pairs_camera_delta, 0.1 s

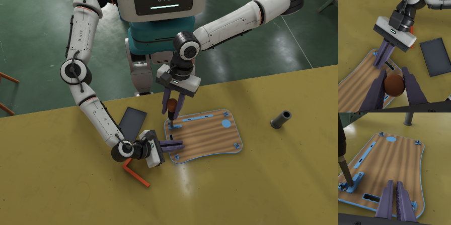R 45 134 873, 77 2 64, 33 85 -42, 8. L 5 0 759, -16 70 70, -90 -40 19, 34. Base. Camera 871, 0 -44 -90

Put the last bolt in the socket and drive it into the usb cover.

R: position x=-1 y=+1 z=+4 rotation rx=+0.0 ry=-0.4 rz=+0.1 grip=+1 | L: position x=+1 y=+1 z=+1 grip=-10 | base forward=+0 left=+0 turn_left=+0.0
